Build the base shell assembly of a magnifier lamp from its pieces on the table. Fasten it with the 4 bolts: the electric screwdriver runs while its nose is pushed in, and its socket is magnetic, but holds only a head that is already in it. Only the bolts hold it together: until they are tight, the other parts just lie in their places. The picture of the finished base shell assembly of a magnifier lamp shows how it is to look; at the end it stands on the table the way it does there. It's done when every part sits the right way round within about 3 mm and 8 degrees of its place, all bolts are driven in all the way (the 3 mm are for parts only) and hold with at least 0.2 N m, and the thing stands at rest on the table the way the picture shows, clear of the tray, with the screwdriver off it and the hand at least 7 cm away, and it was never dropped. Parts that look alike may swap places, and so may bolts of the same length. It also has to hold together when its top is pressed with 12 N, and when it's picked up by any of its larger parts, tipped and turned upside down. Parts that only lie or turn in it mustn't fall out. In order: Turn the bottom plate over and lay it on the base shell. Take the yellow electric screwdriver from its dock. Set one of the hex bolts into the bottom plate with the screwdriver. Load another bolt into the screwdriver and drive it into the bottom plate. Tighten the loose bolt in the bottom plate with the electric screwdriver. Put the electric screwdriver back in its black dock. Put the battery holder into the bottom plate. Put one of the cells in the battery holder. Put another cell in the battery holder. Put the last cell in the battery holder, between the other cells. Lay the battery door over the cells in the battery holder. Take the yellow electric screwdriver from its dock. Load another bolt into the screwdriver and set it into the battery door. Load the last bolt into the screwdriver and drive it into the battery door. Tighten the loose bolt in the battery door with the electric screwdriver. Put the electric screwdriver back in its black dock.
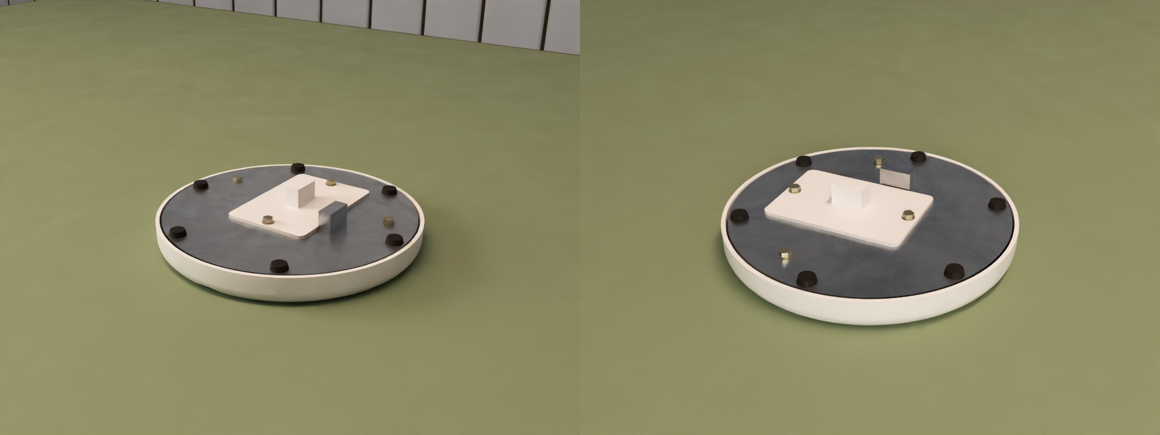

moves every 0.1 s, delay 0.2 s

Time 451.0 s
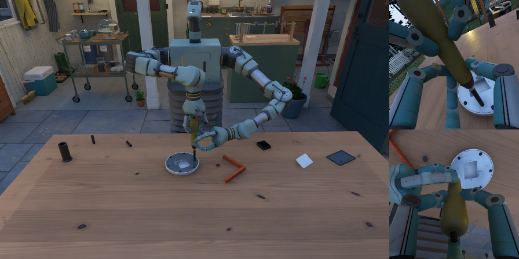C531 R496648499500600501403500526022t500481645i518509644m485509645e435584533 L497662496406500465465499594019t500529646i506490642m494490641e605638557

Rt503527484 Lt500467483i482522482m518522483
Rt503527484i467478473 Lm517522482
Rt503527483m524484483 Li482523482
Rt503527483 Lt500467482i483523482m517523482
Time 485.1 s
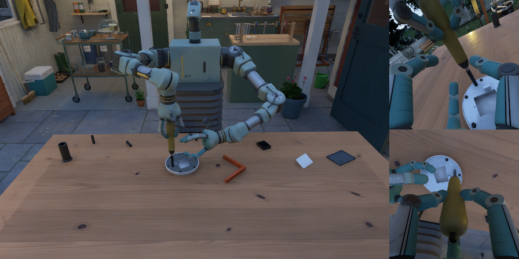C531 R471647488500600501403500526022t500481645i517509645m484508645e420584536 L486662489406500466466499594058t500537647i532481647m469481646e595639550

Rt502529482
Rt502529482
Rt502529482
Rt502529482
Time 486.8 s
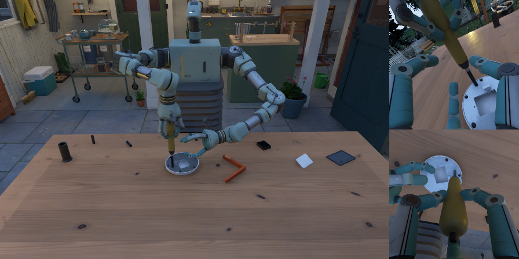C531 R471647488500600501403500526022t500481645i517509645m484508645e420584536 L486662490406500466466499594058t500537647i532481647m469481646e595639550

R500503501t502529482
Rt502529482i469478474
Rt502528482
Rt502528483
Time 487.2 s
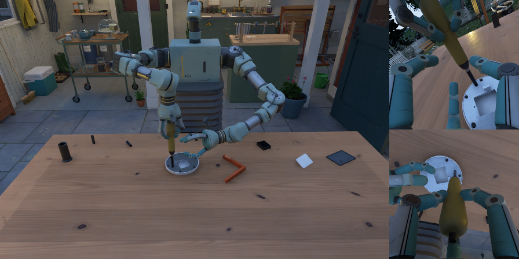C531 R471648487500600501403500526022t500481645i517509644m484508645e420584536 L486662490406500466466499594058t500537647i532481647m469481646e595639550

Rt502528483
Rt502528483
Rt502528483
Rt502528483m528484480
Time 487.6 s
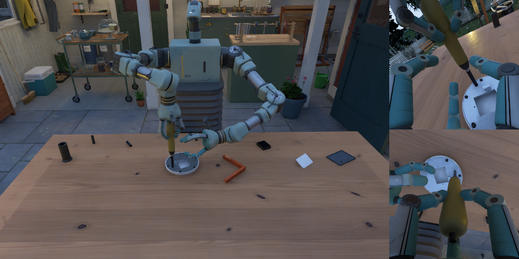C531 R471648487500600501403500526022t500481645i517509644m484508645e420584536 L486662490406500466466499594058t500537647i532481647m469481646e595639550

Rt502528483
Rt502528483
Rt502528483i470478475
Rt502528483
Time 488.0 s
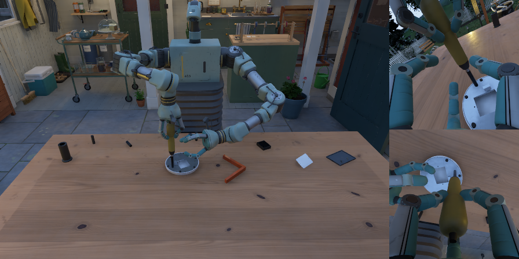C531 R471648487500600501403500526022t500481645i517509644m484508645e420584536 L486662490406500466466499594058t500537647i532481647m469481646e595639550

Rt502528483
Rt502528482i469478474
Rt502528482
Rt502528483i469478475
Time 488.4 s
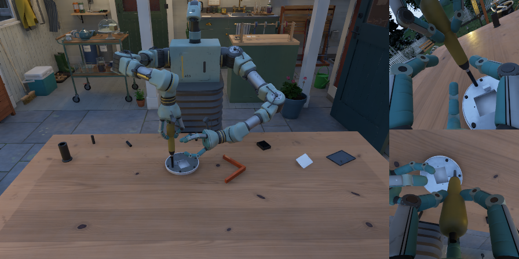C531 R471648487500600501403500526022t500481645i517509644m484508645e420584536 L486662490406500466466499594058t500537647i532481647m469481646e595639550

Rt502528483i470478475
Rt502528483
Rt502528483
Rt502528483
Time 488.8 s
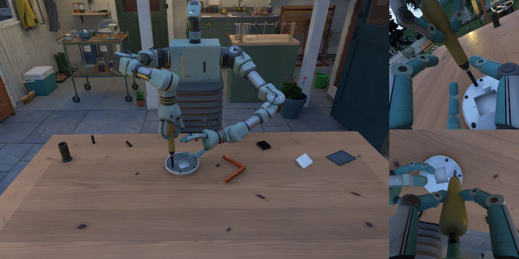C531 R471648487500600501403500526022t500481645i517509644m484508645e420584536 L486662490406500466466499594058t500537647i532481647m469481646e595639550

Rt502528483
Rt502528483
Rt502528483
Rt502528483
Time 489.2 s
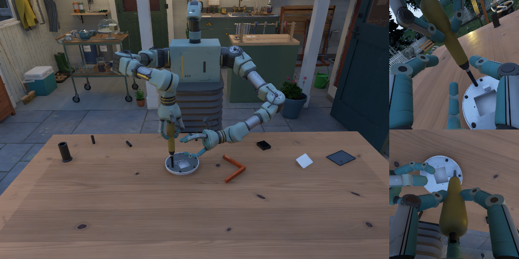C531 R471648487500600501403500526022t500481645i517509644m484508645e420584536 L486662490406500466466499594058t500537647i532481647m469481646e595639550

Rt502528483
Rt502528483
Rt502528483
Rt502528483
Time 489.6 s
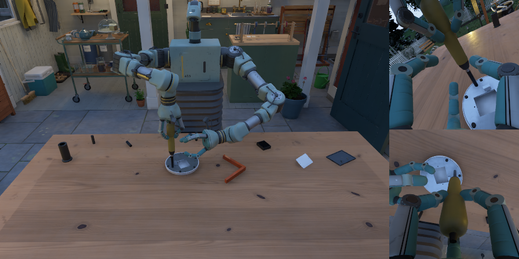C531 R471648487500600501403500526022t500481645i517509644m484508645e420584536 L486662490406500466466499594058t500537647i532481647m469481646e595639550

Rt502528483
Rt502528483
Rt502528483
Rt502528483
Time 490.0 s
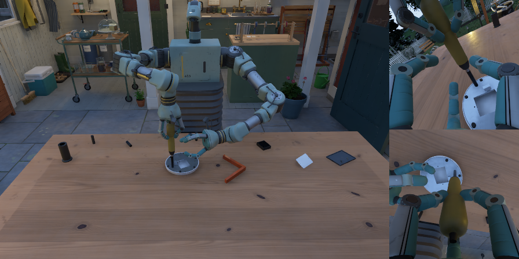C531 R471648487500600501403500526022t500481645i517509644m484508645e420584536 L486662490406500466466499594058t500537647i532481647m469481646e595639550

Rt502528483
Rt502528483
Rt502528483
Rt502528483
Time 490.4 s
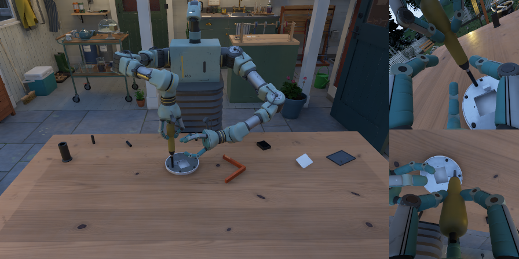C531 R471648487500600501403500526022t500481645i517509644m484508645e420584536 L486662490406500466466499594058t500537647i532481647m469481646e595639550

Rt502528483
Rt502528483
Rt502528483
Rt502528483
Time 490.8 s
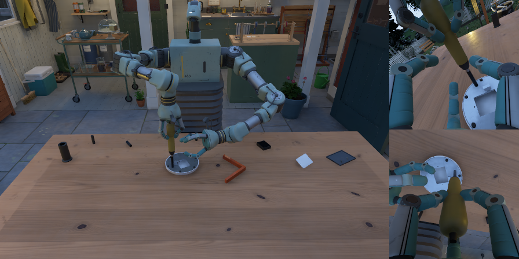C531 R471648487500600501403500526022t500481645i517509644m484508645e420584536 L486662490406500466466499594058t500537647i532481647m469481646e595639550

Rt502528483
Rt502528483
Rt502528483
Rt502528483 L496499500
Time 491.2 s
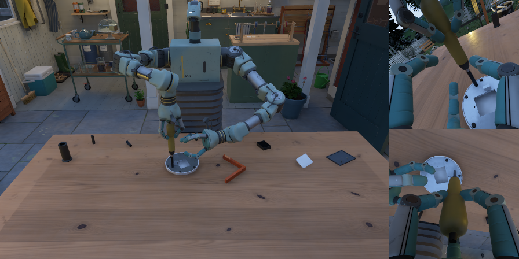C531 R471648487500600501403500526022t500481645i517509644m484508645e420584536 L486662490406500466466499594058t500537647i532481647m469481646e595639550

Rt502528483 L492498498
Rt502528483 L485498496
Rt502528483 L480497495
Rt502528483 L477498494
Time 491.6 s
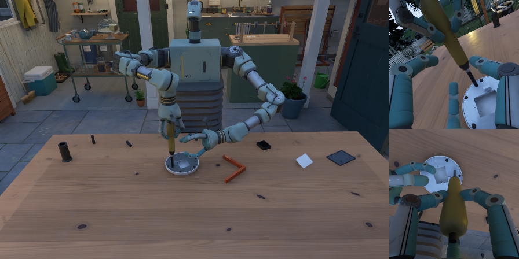C531 R471648487500600501403500526022t500481645i517509644m484508645e420584536 L486662489406500466466499594058t500537647i532481647m469481646e594639549

Rt502528483 L476498494499500500500
Rt502528483 L479499494
Rt502528483 L482499495
Rt502528483 L487499497
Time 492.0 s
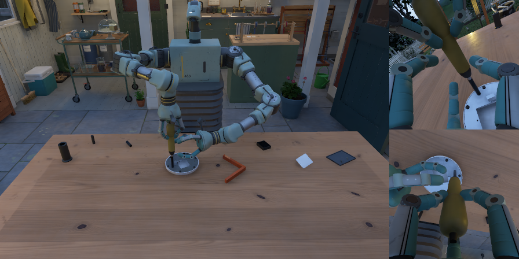C531 R471648487500600501403500526022t500481645i517509644m484508645e421584536 L479662487406500466466500594058t500537647i532481647m469481646e588640547

Rt502528482 L491499499
Rt502528482
Rt502528482
Rt502528482
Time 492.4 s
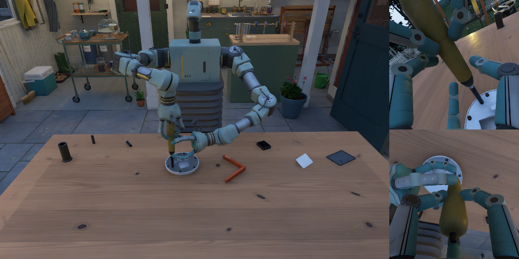C531 R471648487500600501403500526022t500481645i517509644m484508645e421584536 L474662485406500466466500594058t500537647i532481647m469481646e584641545

Rt502528482 Lt500496500i496502500m503503500
Rt502528482 Lt500495500i496503500
Rt502528482 Lt500495500i496503500m504503500
Rt502528482 Lt500495500i496503500m504502500
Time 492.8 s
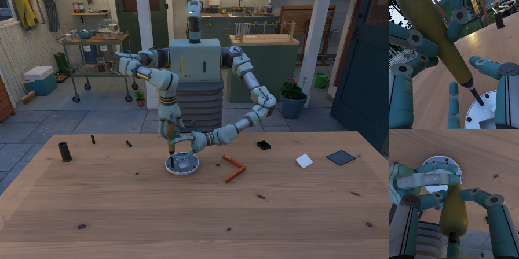C531 R471648487500600501403500526022t500481645i517509644m484508645e420584536 L473662485406500466466500594057t500536647i531482647m469481646e583641545

Rt502528483 Lt500495500i495503500m504502500
Rt502528482 Lt500495500m504502500
Rt502528482 Lt500500499i495502500m504502500
Rt502528483 Lt500501499i495503500m504502500
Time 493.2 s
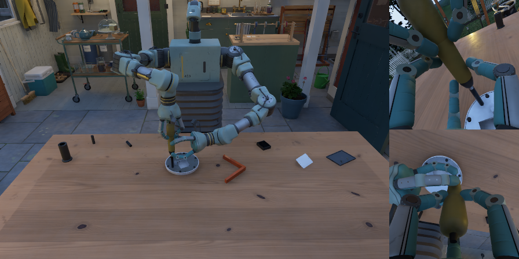C531 R471648487500600501403500526022t500481645i517509644m484508645e420584536 L473662485406500466466500594045t500530647i526485647m474485646e583641545

Rt502528483 Li495503500m504502501
Rt502528482 Li495503500m504502500
Rt502528482 Li500501499m504503500
Rt502528482 Lt500501500m505503499
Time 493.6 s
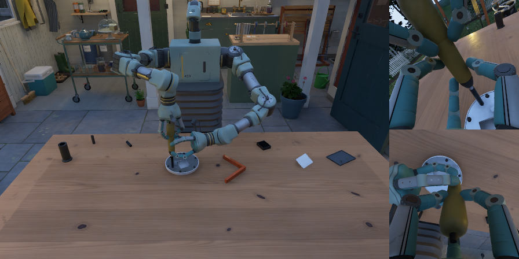C531 R471648487500600501403500526022t500481645i517509644m484508645e421584536 L473662485406500466466500594038t500531646i521487647m478487647e583641545

Rt502528482 Lt500494498i491506496m508505496
Rt502528483 Lt500481493i476514487m521513487
Rt502528483 Lt500470486i465520475m532520475
Rt502528483 Lt500469484i468521474m531521475
